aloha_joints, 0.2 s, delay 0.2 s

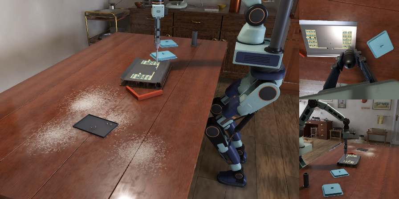R joints -6 28 11 96 -6 57 -4, 520 125 179, 1 1 -100, 39 -92 0, 36. Torso joints 305. Base. Camera 100 1425 554, 29 -82 -49, -94 -34 0
[-0.098, 0.483, 0.194, 1.679, -0.097, 0.987, -0.067, 0.26, 0.305, 0.000, 0.000, 0.000]

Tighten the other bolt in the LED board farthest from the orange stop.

[-0.099, 0.489, 0.193, 1.684, -0.098, 0.977, -0.065, 0.00, 0.304, 0.000, 0.000, 0.000]
